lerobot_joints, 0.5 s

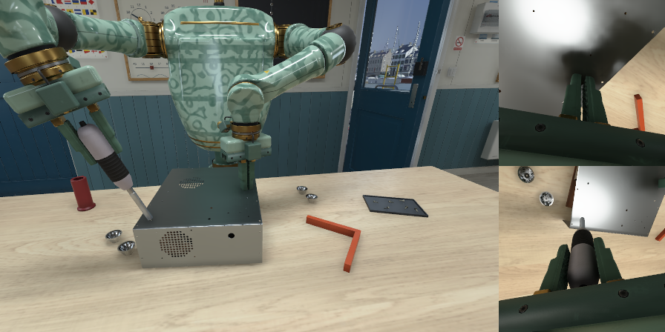R joints 92 32 -92 57 -103 104 -28, 578 -222 255, -14 30 -94, -30 89 33, 31. L joints 88 12 -111 84 108 -79 115, 461 32 120, 0 0 -100, -32 95 0, 5. Torso joints 369. Base. Camera 981 -32 364, -93 13 -35, 14 99 -1
{"right_j1.pos": 92.4, "right_j2.pos": 31.6, "right_j3.pos": -92.1, "right_j4.pos": 56.5, "right_j5.pos": -103.3, "right_j6.pos": 103.7, "right_j7.pos": -28.0, "right_grip.pos": 28, "left_j1.pos": 88.5, "left_j2.pos": 11.8, "left_j3.pos": -110.7, "left_j4.pos": 83.7, "left_j5.pos": 107.9, "left_j6.pos": -79.3, "left_j7.pos": 115.3, "left_grip.pos": 4, "t1.pos": 369.4, "forward.pos": 0.0, "left.pos": 0.0, "turn_left.pos": 0.0}

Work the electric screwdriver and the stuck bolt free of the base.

{"right_j1.pos": 91.8, "right_j2.pos": 30.1, "right_j3.pos": -92.3, "right_j4.pos": 49.7, "right_j5.pos": -101.0, "right_j6.pos": 106.9, "right_j7.pos": -34.5, "right_grip.pos": 0, "left_j1.pos": 87.3, "left_j2.pos": 11.4, "left_j3.pos": -111.1, "left_j4.pos": 82.5, "left_j5.pos": 106.9, "left_j6.pos": -78.6, "left_j7.pos": 114.8, "left_grip.pos": 3, "t1.pos": 368.8, "forward.pos": 0.0, "left.pos": 0.0, "turn_left.pos": 0.0}
